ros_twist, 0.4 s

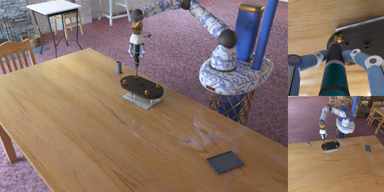R 358 -433 251, 0 -4 -100, 66 75 -3, 22, tips 0 -22 145, 17 10 146, -14 8 146. Base. Camera 1393 694 933, -59 -60 -54, -72 70 0

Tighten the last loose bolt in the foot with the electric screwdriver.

twist: {linear: {x: 0.009, y: -0.016, z: 0.021}, angular: {x: 0.10, y: 0.05, z: 0.00}}
gripper: {position: 0.020}
thumb: {thumb_x: 0.000, thumb_y: 0.000, thumb_z: 0.000}
index: {index_x: 0.000, index_y: 0.000, index_z: -0.002}
middle: {middle_x: 0.000, middle_y: 0.000, middle_z: 0.000}
cmd_vel: {linear: {x: 0.000, y: 0.000}, angular: {z: 0.000}}
